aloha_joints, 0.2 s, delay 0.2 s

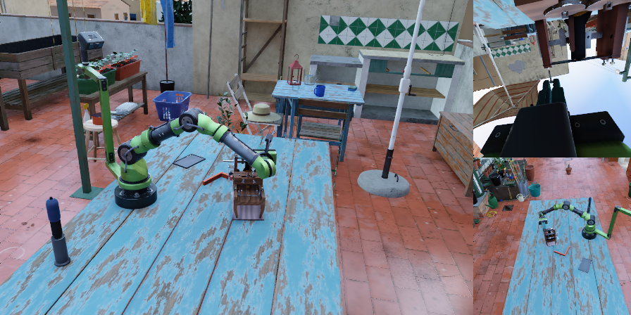R joints 56 52 0 68 24 136 4, 427 -270 236, 55 83 -7, -83 55 -3, 6. Camera -461 -1364 811, 53 75 -40, 83 -56 4
[0.971, 0.914, -0.006, 1.183, 0.416, 2.375, 0.068, 0.06]

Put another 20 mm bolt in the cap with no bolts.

[0.968, 0.926, -0.004, 1.150, 0.383, 2.396, 0.087, 0.00]
